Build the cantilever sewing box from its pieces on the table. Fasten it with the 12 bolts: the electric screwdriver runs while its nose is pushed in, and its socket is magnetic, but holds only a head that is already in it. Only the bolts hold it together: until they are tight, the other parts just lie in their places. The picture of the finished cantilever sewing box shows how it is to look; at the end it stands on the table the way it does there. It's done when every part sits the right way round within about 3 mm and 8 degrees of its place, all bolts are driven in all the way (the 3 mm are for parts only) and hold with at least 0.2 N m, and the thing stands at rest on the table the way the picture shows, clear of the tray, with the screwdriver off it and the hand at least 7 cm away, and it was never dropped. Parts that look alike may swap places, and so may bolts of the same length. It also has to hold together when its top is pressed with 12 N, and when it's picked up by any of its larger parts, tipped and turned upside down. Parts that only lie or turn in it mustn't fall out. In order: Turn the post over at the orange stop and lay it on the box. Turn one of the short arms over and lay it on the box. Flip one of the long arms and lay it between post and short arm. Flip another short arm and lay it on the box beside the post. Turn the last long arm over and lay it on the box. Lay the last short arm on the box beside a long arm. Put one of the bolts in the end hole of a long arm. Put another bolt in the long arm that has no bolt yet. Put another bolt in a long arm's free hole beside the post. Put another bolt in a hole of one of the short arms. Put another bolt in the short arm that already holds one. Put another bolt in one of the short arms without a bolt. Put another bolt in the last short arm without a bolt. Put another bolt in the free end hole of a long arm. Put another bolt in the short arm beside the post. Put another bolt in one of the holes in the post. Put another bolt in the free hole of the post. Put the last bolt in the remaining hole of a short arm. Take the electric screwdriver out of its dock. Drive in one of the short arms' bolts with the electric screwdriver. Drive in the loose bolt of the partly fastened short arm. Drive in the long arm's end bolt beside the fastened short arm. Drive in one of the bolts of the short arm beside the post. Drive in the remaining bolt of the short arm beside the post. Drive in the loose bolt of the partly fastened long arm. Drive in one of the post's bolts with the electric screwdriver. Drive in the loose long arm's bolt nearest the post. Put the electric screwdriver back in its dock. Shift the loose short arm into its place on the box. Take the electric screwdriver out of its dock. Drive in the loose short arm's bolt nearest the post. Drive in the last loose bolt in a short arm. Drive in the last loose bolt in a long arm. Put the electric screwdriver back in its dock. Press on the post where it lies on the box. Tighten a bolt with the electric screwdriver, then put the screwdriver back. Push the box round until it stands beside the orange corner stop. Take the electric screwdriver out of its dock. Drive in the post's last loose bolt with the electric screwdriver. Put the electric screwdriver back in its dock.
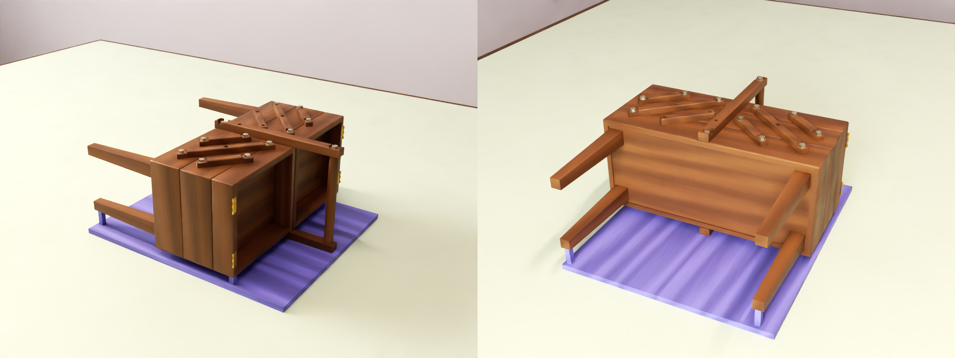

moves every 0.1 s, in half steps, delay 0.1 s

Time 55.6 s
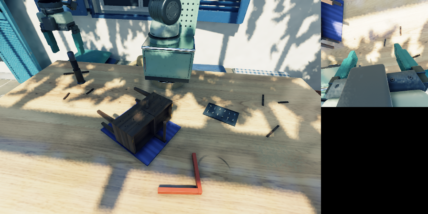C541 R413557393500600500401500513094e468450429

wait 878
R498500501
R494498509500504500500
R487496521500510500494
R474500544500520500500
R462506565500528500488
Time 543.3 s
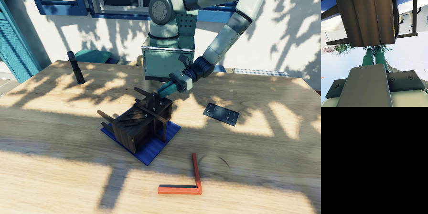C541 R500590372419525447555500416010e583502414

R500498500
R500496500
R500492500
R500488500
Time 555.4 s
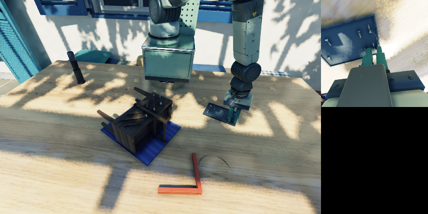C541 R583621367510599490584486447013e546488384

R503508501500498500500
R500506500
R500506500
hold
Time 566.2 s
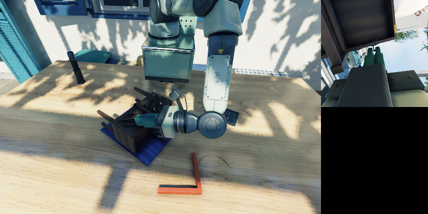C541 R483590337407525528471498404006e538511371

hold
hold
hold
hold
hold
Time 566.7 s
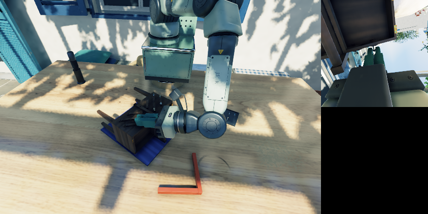C541 R483590337407526528471498404006e538511371

hold
hold
hold
hold
hold
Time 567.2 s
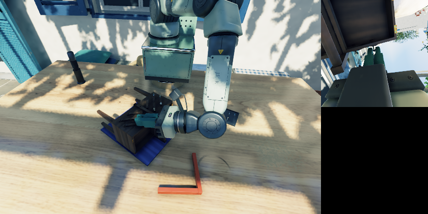C541 R483590337407525528471498404006e538511371

hold
hold
hold
hold
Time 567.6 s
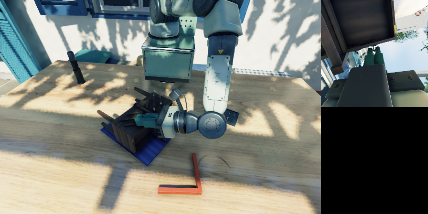C541 R483590337407525528471498404006e538511371

hold
hold
hold
hold
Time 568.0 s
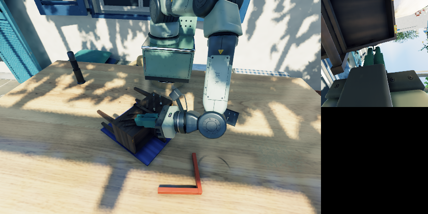C541 R483590337407525528471498404006e538511371

hold
hold
hold
hold
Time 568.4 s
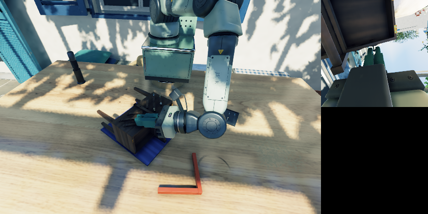C541 R483590337407525528471498404006e538511371

hold
hold
hold
hold
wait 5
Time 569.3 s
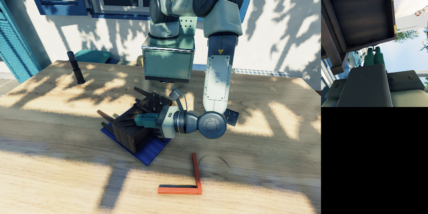C541 R483590337407525528471498404006e538511371

hold
hold
hold
hold
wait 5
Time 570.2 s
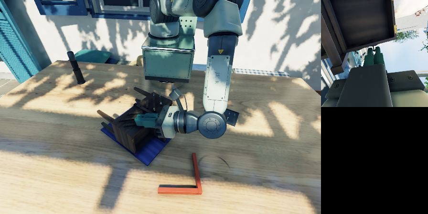C541 R483590337407525528471498404006e538511371

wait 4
R500500500500500500514
R500500500500500500504
hold
hold
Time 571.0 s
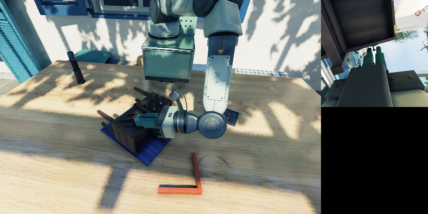C541 R483590337407525528471498404012e538511371

hold
hold
R502496499
R502492499
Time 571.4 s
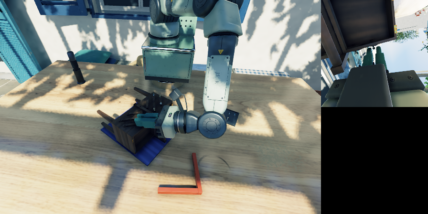C541 R483590337407525528471498404010e538511371

R500486500
R502482503500498500500
R508478504499496498504
R526476509497490492500
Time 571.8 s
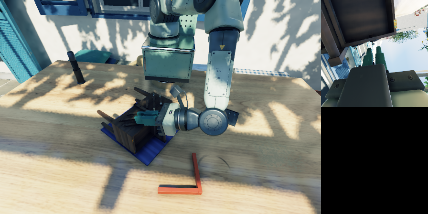C541 R483587337407526527472498404010e538509372

R546472515494484485500
R568480522493474476500
R582494529493468471500
R595510533495464467500
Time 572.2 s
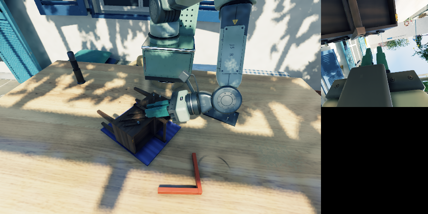C541 R494583341408538512485497401014e543496378

R598518535495464465500
R597524533498462465505
R600528534500460464503
R598532535503462464500
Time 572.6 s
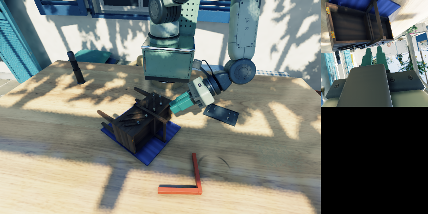C541 R514587348420559487512495401014e548481390

R598534538505462465503
R599536539507460464500
R601536538510460464504
R600534537513460465500
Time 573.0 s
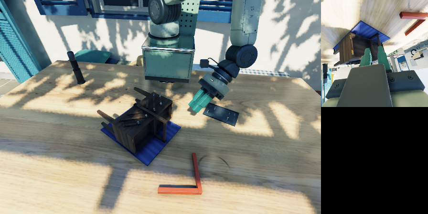C541 R534594355444577470538492408021e551473398

R602538537515460466500
R601538535516460467500
R600538534519458468503
R600540534520458469500
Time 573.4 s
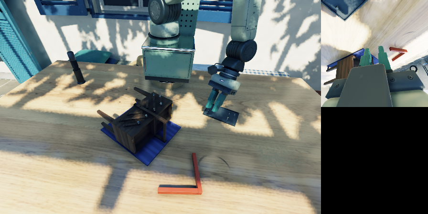C541 R555602363473591468561490421024e552471402

R597542533523458473500
R596544534524460474500
R591546531525462476500
R578546527523466480500
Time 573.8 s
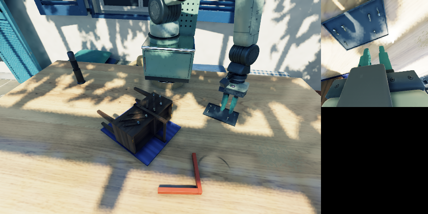C541 R575610370499598479579488440024e552475398

R564546520518472483505
R542536512512482489500
R523524506507490496500
R509512503503496498500
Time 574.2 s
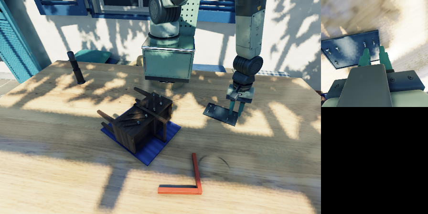C541 R587618374511599491587486453029e549485387

R503506501501500497497
hold
R500500500500500500500
hold
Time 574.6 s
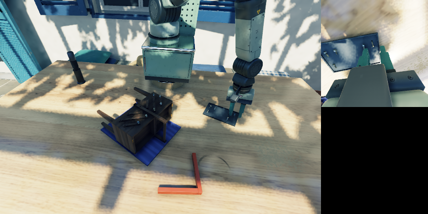C541 R588620375512599492588486454026e549487386

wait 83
R500500500500500500495
R500502500
R502506499500498500487
R502510499
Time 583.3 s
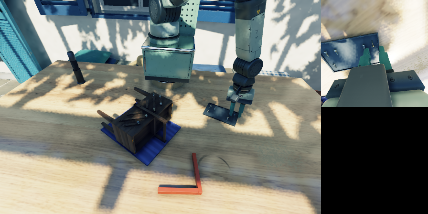C541 R588620375512599492588486454021e549487386

R500512500501498502500
R500512500
R500510500
R500508500
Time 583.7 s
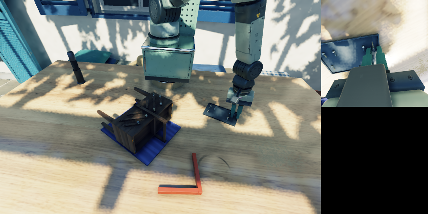C541 R588622374511599493588487455013e549489385

hold
R500502500
R500502500500500500487
hold
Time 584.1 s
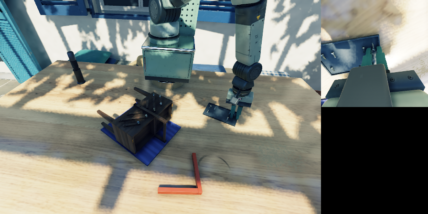C541 R588623375511599493588487455013e550490385

hold
hold
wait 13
R500500500
R500496500
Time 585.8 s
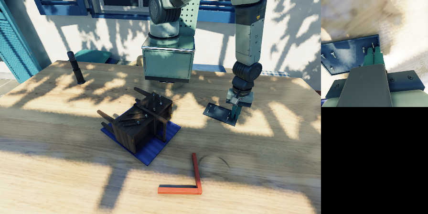C541 R588623375511599493588487455006e550490385

R500492500
R500488500
R497482499
R492470498498502501500
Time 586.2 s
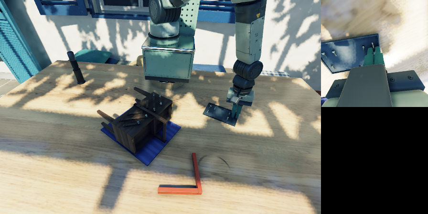C541 R588621375511599493588487455006e549489385

R481450493495506503500
R468434492490510507500
R449424489485518510500
R433428487481522515500
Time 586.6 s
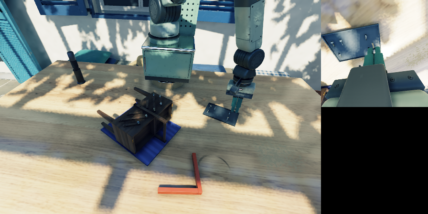C541 R583610373508599487586487451006e545480389

R418434483476526518500
R409438479474530522500e501446559
R401446478474534525500
R398454477476534528500
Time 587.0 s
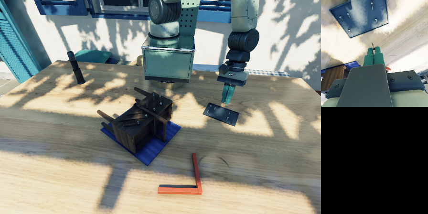C541 R566596369491595471577488437006e545466402

R395460477477534530500
R389462476476536533500
R388466474477536535500
R387468472479536536500
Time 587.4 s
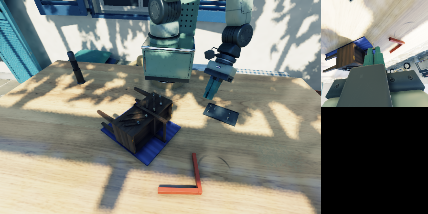C541 R544588365464585461561490422006e545462407

R386472474482536538500
R386476474482536538500
R391482475485534539500
R389484476488534539500
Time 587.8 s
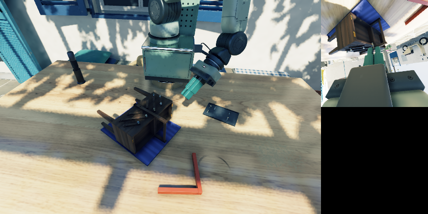C541 R521582359434566464542493409006e547465404

R392488476491532537500
R392492476492532539500
R395502477494532538500
R406510479496528534500
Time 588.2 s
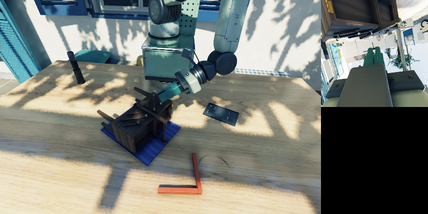C541 R499580354412544479521495402006e548476394

R423520482497522528500
R443526488500516522500
R468526492501510512500
R485518496501504504500
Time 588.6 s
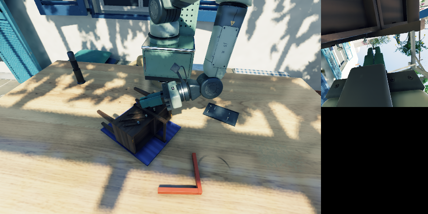C541 R484584351404526493506497400006e548491383

R496510498499500503500
hold
R501500502500500500500
hold
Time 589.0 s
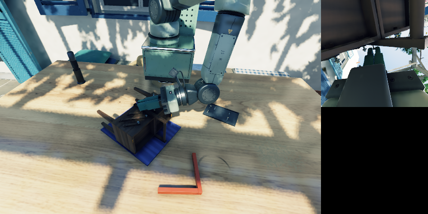C541 R483586350403525494506497400006e548495381

R502500499
hold
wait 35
R498502501
R498504501
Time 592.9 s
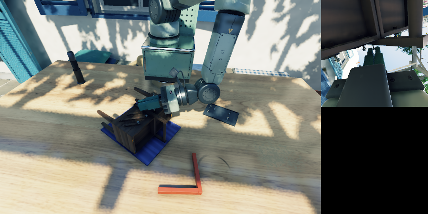C541 R483586350403525494506497400006e548495381

R498506501
R500506500
R500506500
hold
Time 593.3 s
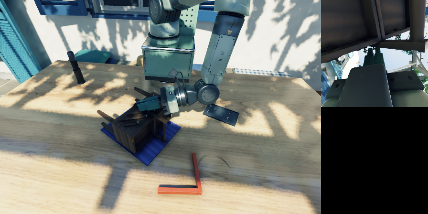C541 R483587350403525494506497400006e548496381

R500504500
R500504500
R500504500
R500504500
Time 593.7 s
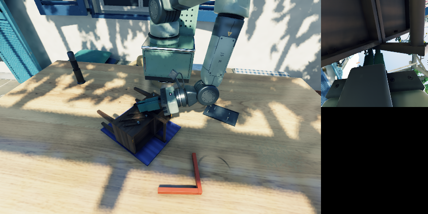C541 R483588350403525494506497400006e548497380

R500504500
hold
R499502498
hold
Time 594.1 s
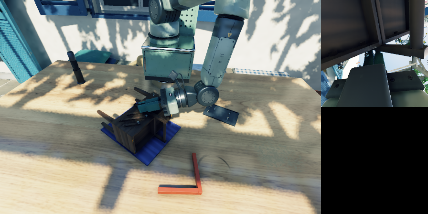C541 R483589350403525494506497400006e548497380

hold
hold
hold
hold
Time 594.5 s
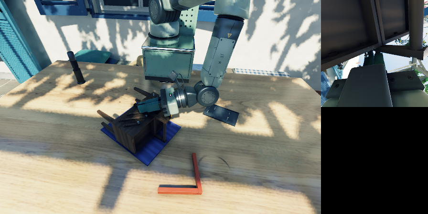C541 R483589350403525494505497400006e548498380

hold
hold
hold
hold
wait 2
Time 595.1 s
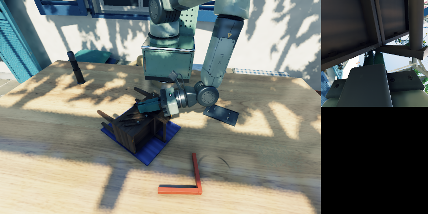C541 R483589350403525494505497400006e548497380

hold
hold
hold
hold
hold
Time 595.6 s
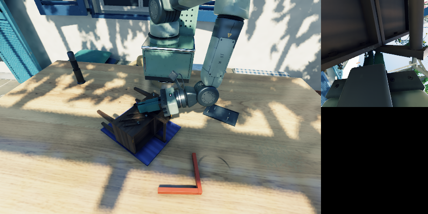C541 R483589350403525494505497400006e548497380

hold
hold
hold
hold
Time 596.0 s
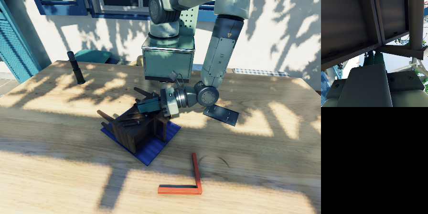C541 R483589350403525494505497400006e548497380

hold
hold
hold
hold
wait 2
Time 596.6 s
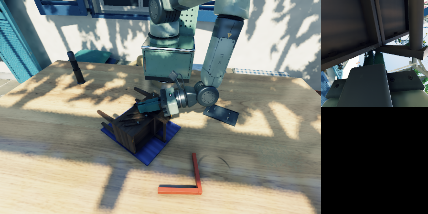C541 R483589350403525494505497400006e548497380

hold
hold
hold
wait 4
R500500500500500500514
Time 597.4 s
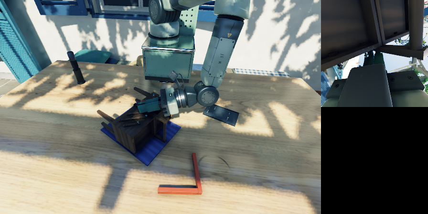C541 R483589350403525494505497400006e548497380

R500500500500500500504
hold
hold
hold
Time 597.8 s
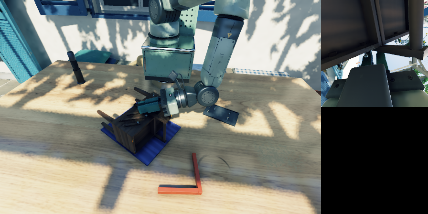C541 R483589350403525494505497400010e548497380

hold
hold
R500498500
R500496500
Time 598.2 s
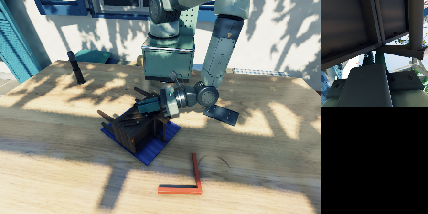C541 R483589350403525494505497400010e548497380

R500490500
R500486500
R505484504501504497500
R513482508498510494505
